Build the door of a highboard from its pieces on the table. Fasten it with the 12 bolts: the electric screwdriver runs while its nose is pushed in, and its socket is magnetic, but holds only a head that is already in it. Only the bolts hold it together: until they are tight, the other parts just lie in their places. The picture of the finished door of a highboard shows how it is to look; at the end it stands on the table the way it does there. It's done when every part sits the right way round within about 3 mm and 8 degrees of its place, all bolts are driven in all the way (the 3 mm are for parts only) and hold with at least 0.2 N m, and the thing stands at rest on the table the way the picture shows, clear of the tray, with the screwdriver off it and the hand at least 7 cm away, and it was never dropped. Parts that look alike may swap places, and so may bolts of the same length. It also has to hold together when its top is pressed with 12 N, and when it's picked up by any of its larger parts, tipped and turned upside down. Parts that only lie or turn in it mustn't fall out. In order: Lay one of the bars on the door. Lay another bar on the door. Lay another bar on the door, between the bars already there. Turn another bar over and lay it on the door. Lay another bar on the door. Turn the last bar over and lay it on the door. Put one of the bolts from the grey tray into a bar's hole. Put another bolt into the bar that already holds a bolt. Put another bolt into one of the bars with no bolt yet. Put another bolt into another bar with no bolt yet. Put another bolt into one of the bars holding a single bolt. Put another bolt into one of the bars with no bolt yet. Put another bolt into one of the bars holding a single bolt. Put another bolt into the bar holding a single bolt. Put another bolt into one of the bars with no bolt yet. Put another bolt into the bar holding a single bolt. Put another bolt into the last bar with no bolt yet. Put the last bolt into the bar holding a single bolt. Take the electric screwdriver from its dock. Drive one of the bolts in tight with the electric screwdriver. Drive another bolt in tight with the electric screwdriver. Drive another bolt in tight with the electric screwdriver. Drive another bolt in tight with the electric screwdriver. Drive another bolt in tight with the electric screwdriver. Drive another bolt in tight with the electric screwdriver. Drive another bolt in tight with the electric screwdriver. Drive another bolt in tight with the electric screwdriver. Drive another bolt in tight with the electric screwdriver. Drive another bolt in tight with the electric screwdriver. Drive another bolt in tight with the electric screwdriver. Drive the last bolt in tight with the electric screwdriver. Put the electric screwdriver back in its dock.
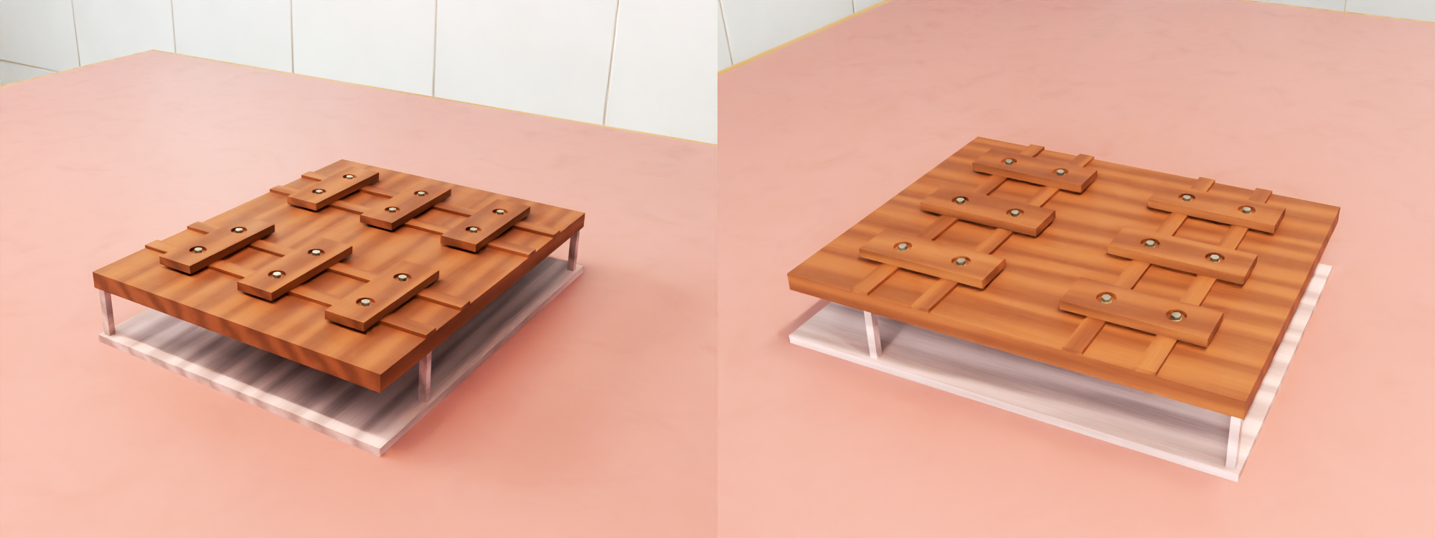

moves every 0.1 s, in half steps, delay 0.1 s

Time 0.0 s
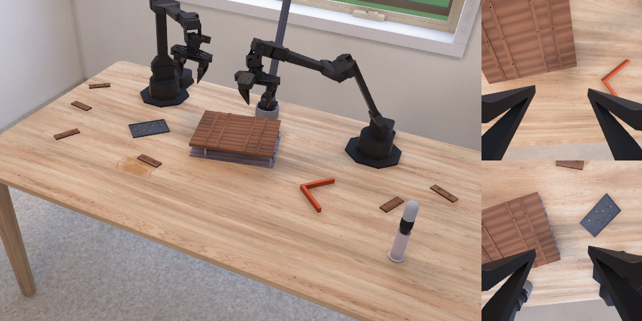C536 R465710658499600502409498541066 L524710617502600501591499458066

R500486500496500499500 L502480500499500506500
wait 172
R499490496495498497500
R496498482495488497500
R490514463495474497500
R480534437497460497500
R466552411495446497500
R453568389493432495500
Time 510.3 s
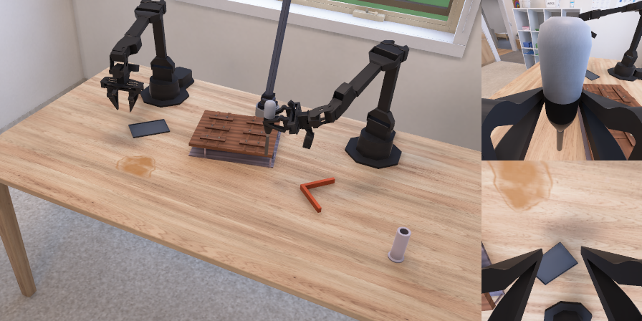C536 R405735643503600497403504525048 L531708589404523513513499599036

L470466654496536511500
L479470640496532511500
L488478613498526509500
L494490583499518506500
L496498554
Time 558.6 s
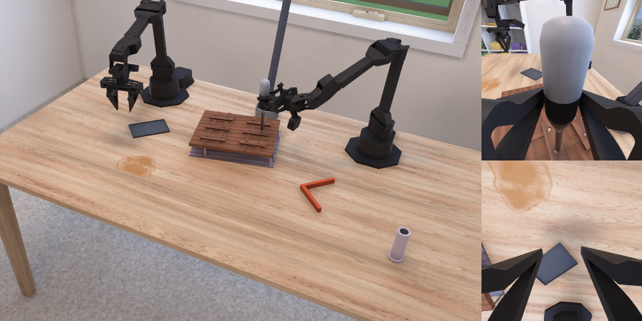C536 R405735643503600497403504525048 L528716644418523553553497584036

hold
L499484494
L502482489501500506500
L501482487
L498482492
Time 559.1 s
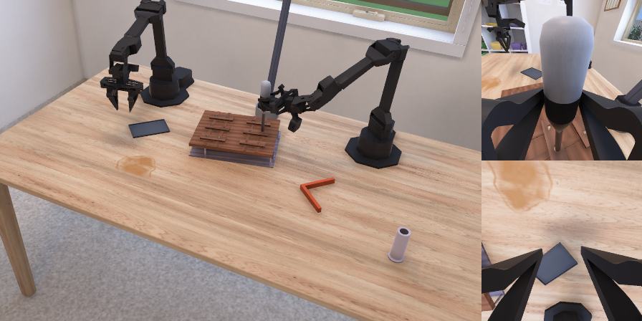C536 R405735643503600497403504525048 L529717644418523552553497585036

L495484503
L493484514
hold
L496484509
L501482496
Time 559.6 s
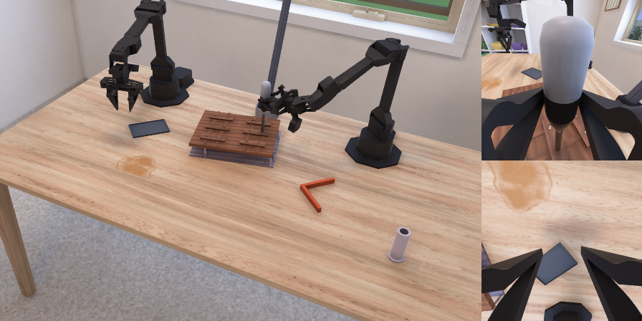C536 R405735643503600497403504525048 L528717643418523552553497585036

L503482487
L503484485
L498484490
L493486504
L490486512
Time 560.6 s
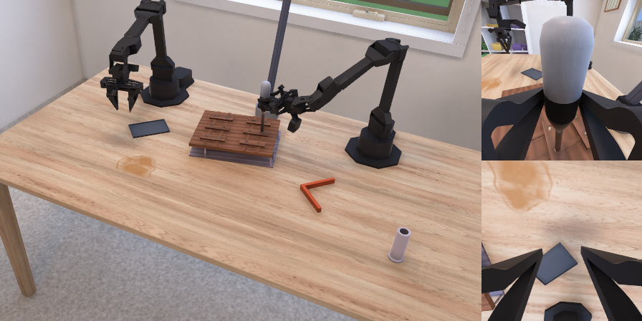C536 R405735643503600497403504525048 L528717643418522552553497585036

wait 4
L499490494
L502490489
L501490487
L501490487
L497490495
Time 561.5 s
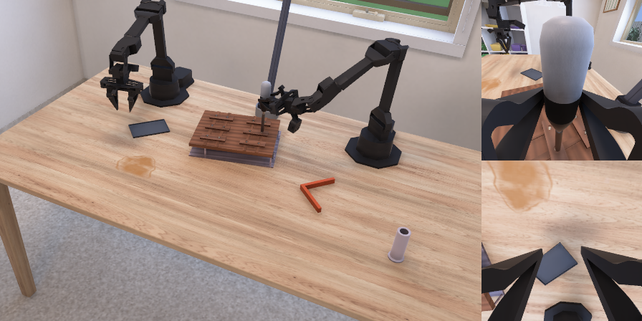C536 R405735643503600497403504525048 L529717643418522553554497584036

L493492506
L492492510
hold
L499492504
L503492495
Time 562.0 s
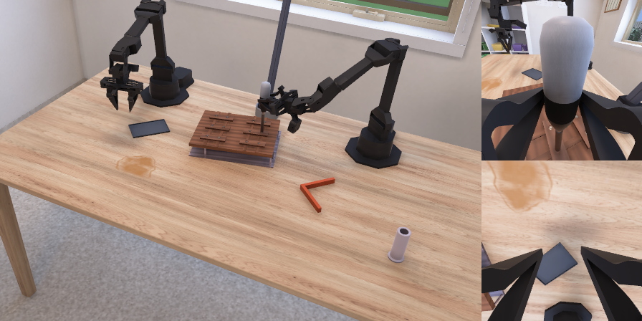C536 R405735643503600497403504525048 L528718643417522552553497585036

L505492493
L503492495
L501490496
L500492498
hold
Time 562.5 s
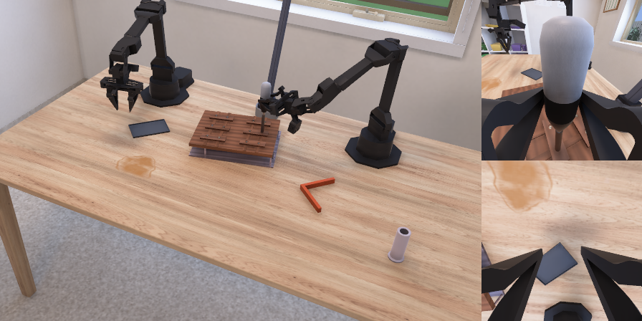C536 R405735643503600497403504525048 L529718643418522553553498584036

hold
hold
hold
hold
hold
L502496498
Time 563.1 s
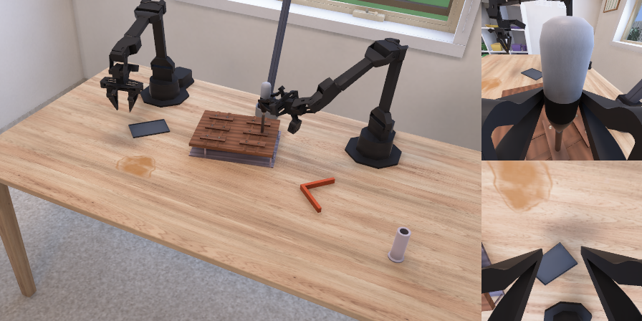C536 R405735643503600497403504525048 L529718643418522553553498585036

L504500499
L504504499
L505510497
L508514498
L508518498
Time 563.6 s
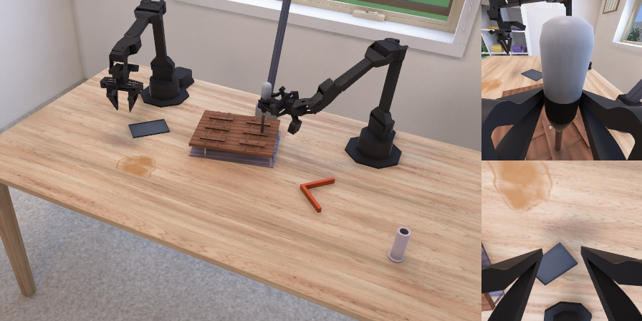C536 R405735643503600497403504525048 L529718643417520552553498585036

L506518499
hold
L504516501
L504516501
hold
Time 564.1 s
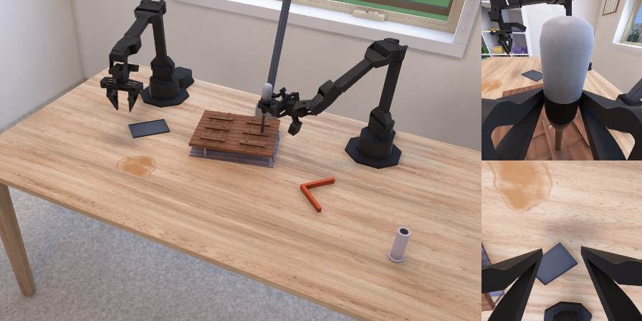C536 R405735643503600497403504525048 L529719642417519552553499585036

hold
L505516503
hold
L505518505
L503518505
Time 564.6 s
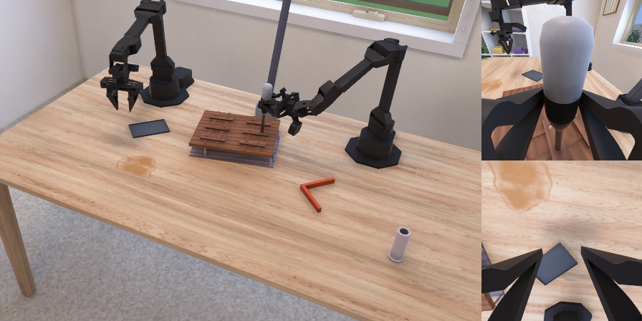C536 R405735643503600497403504525048 L529719642417519552553499585036

hold
hold
hold
L503518503
hold
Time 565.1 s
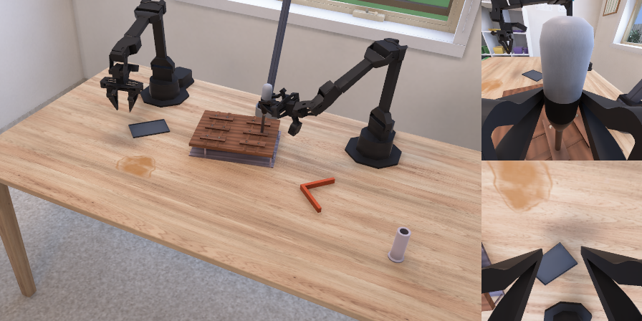C536 R405735643503600497403504525048 L529719642417519552552499585036

hold
L503518505
L505518505
L505520505
hold
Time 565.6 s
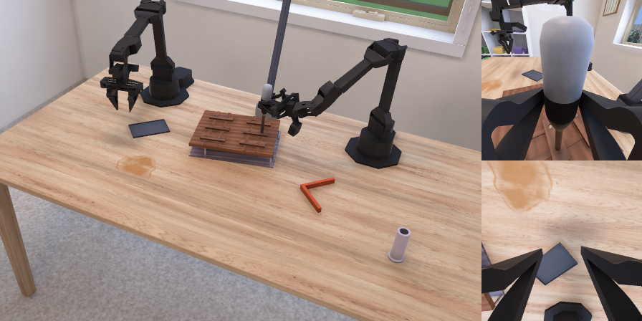C536 R405735643503600497403504525048 L529720642417519552552499585036

hold
hold
hold
L505520505
hold
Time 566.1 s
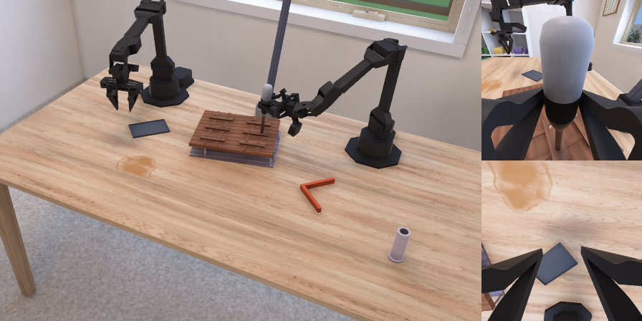C536 R405735643503600497403504525048 L529720642417519552553499585036

hold
hold
hold
hold
hold
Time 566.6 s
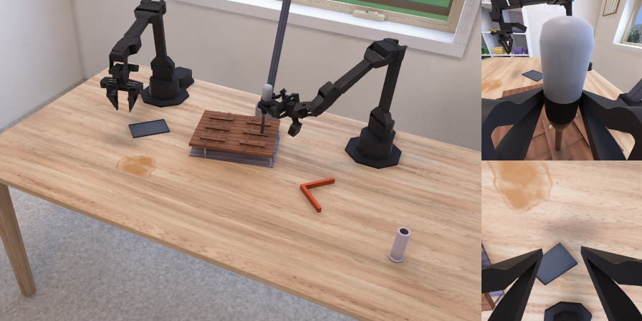C536 R405735643503600497403504525048 L529720642416519552553499585036

hold
hold
hold
hold
hold
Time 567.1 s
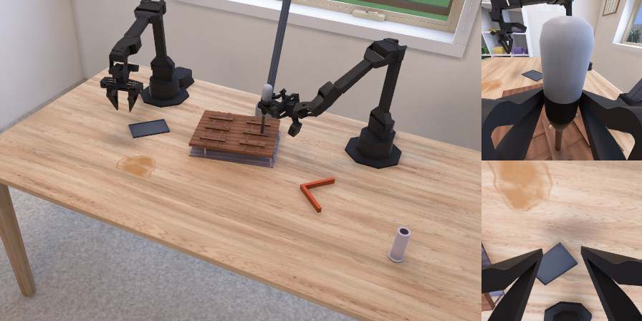C536 R405735643503600497403504525048 L529720642417519552553499585036

hold
hold
hold
L505520505
L507522505
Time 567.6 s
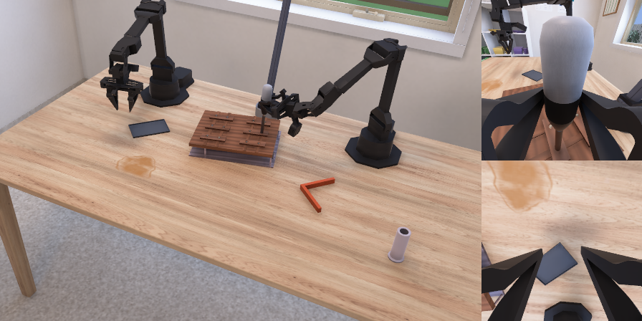C536 R405735643503600497403504525048 L529720642416519552552499585036

hold
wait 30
L505512505499502496500
L498480502497500505500
L494450499497500513500
L492440500497500515500
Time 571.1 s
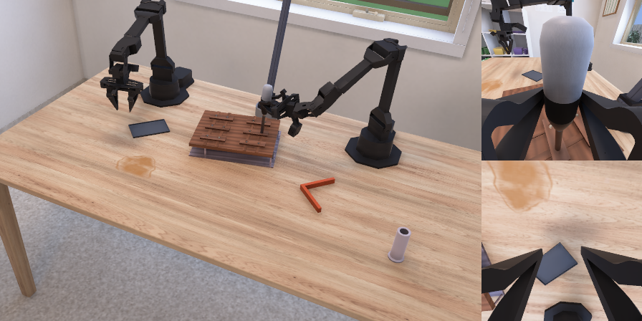C536 R405735643503600497403504525048 L530720642416518552552499585036

L492440500
L493432504
L494420511499502515500
L497412525497506515500
L500418547498512511500
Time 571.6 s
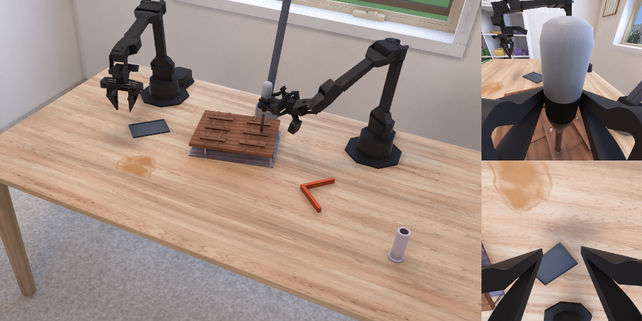C536 R405735643503600497403504525048 L529716643416517552553500585036

L501428571498518509500
L501436590497522507500
L500446594497522507500
L500456586499520504500
L500470566498516502500
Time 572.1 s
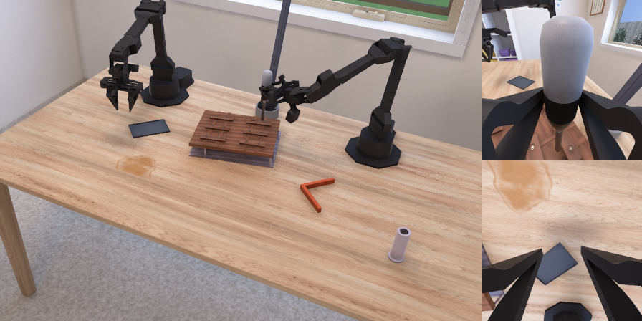C536 R405735643503600497403504525048 L530711656423520561562499578036

L500484545500512502500
L502492526500506502500
L501498514502502502500
L501496506
L503494503
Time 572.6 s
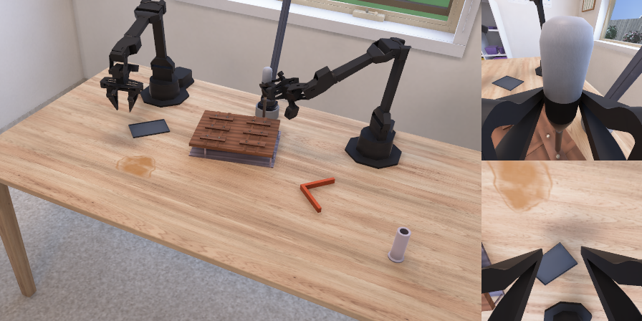C536 R405735643503600497403504525048 L530713664428522566567498574036

L500488502
hold
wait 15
L500482498
L501486494
L501492487
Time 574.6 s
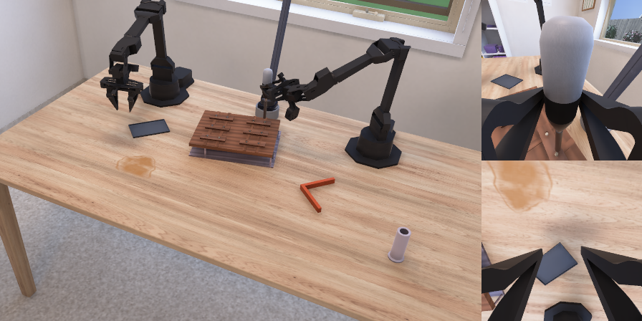C536 R405735643503600497403504525048 L531714664428522566567497574036

L501494485
L501494485
L500494492
L501494496
L498492502
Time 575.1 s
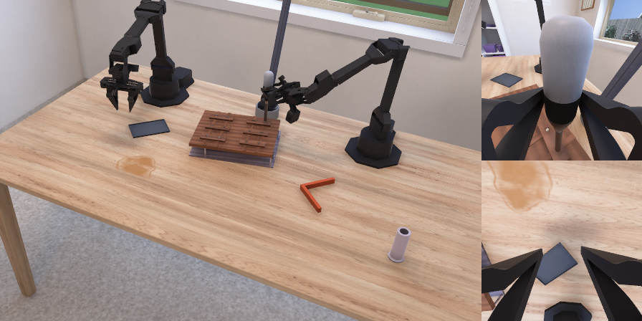C536 R405735643503600497403504525048 L532716662429522566568498574036

L497488503
L497484495
L500484490
hold
L499484494
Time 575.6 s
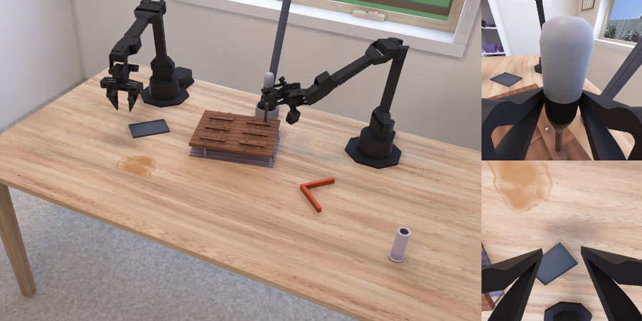C536 R405735643503600497403504525048 L532717662428522566567497574036

L495484507
L495486515
L493486516
L496486511
L499486496
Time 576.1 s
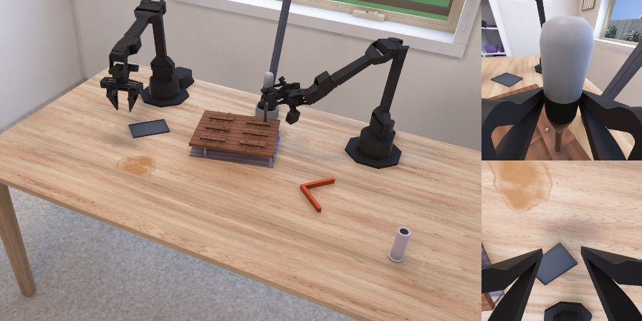C536 R405735643503600497403504525048 L532717663428522566567498574036

L500486490
hold
L498488492
L495488503
L494488511
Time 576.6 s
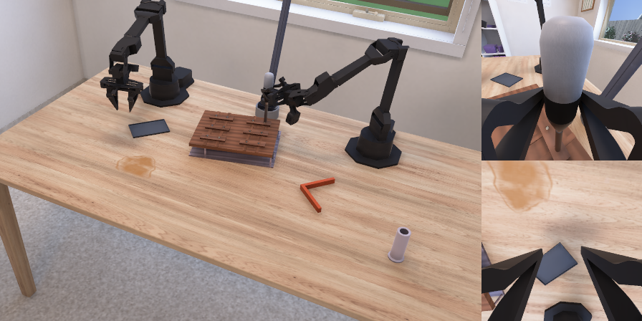C536 R405735643503600497403504525048 L532717662428522566567498574036

L494490511
L498490509
L500492502
L500490500
L500490498
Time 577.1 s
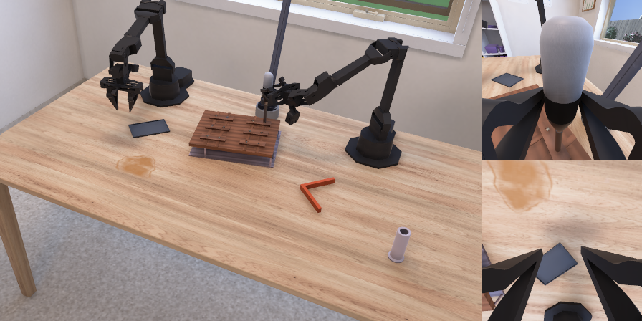C536 R405735643503600497403504525048 L531717662428522566567498574036

L500490498
hold
hold
hold
L499490496
L500492492
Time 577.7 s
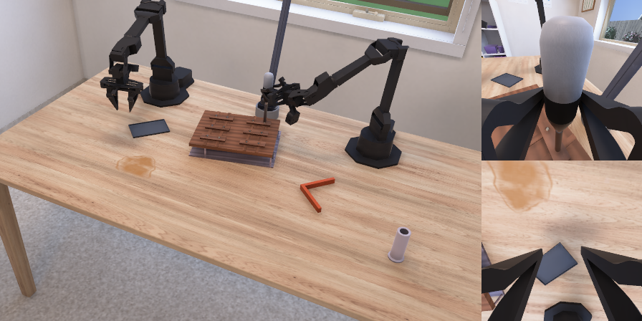C536 R405735643503600497403504525048 L532717662428521566567498574036

L500492490
L500492490
L499492496
L497492507
L496492509
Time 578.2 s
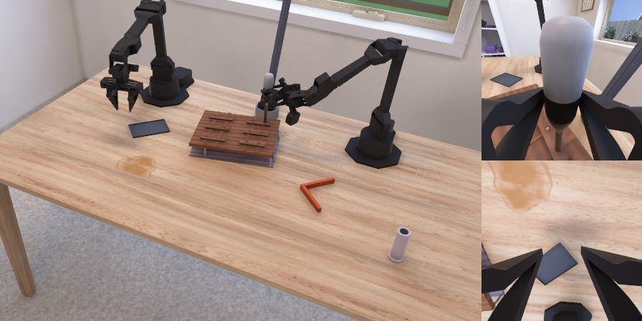C536 R405735643503600497403504525048 L532718662428521566568498574036

L496492511
L499492504
L503492495
L503492493
hold
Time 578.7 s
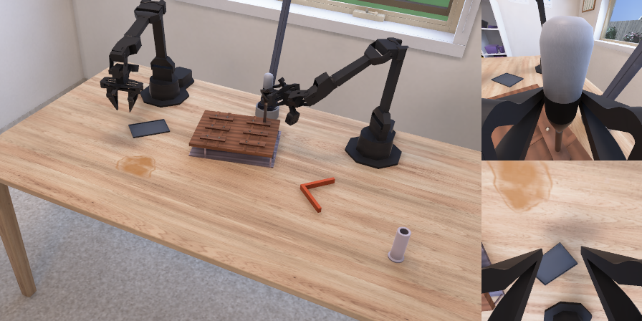C536 R405735643503600497403504525048 L531718662428521566567498574036

L500494498
L500494500
hold
hold
L498494502
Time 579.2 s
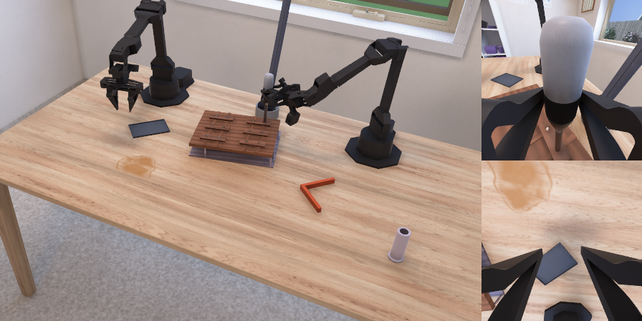C536 R405735643503600497403504525048 L532718662428521566567498574036

hold
hold
L500494502
L502498502
L505502503
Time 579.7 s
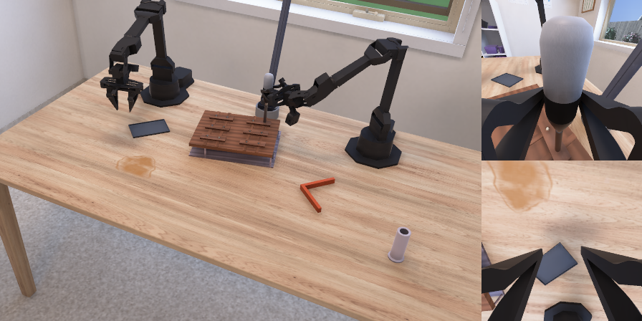C536 R405735643503600497403504525048 L532718662428521566567498574036

L507506503
L509510502
L509514502
L511518502
L509518502
